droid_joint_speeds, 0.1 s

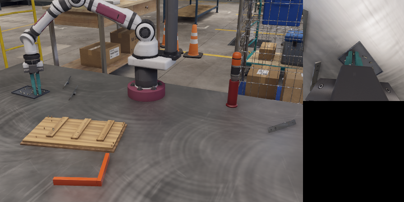R joints 67 58 74 -10 58 -128, 211 -447 776, 6 5 -100, 68 -74 0, 8. Camera 1176 582 1318, -82 -39 -41, -42 91 -1

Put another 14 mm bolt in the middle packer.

[0.00, 0.00, 0.00, 0.00, 0.00, 0.00, 1.00]
